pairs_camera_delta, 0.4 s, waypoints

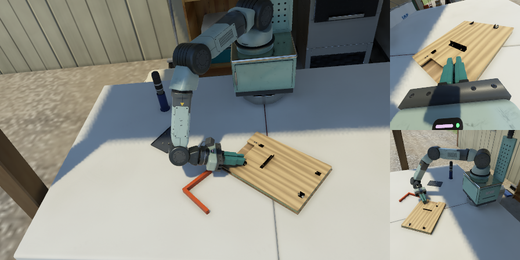R 163 105 1117, 98 11 14, 4 67 -74, 8. Camera 1654, -16 -73 -67

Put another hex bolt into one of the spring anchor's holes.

position x=-10 y=-26 z=-20 rotation rx=+0.0 ry=+0.0 rz=+0.7 grip=+20
